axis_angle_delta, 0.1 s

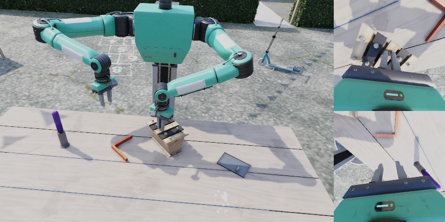R 483 -251 1011, 0 0 -100, 87 -50 0, 37. L 515 30 902, 0 0 -100, -47 -88 0, 10. Base. Camera 1412 95 1659, -81 -4 -59, -7 100 4

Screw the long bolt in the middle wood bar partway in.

right position: 0.0 0.0 0.0; rotation: -0.97 0.24 -0.01 0.1
left position: 0.0 0.0 -0.2; rotation: 0.00 0.00 -1.00 24.0; gripper: 0.7
base: 0.0 0.0 0.0
